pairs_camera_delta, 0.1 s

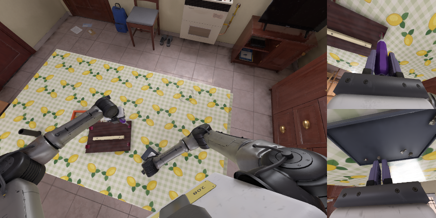R -31 313 788, 22 4 97, -81 -55 21, 7. L -263 54 701, 1 35 94, 97 -25 9, 29. Base. Camera 875, 0 -36 -93

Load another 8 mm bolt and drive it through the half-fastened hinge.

R: position x=+0 y=+1 z=+2 grip=+1 | L: position x=+0 y=+1 z=+2 rotation rx=+0.3 ry=-0.1 rz=+0.1 grip=-29 | base forward=+0 left=+0 turn_left=+0.0
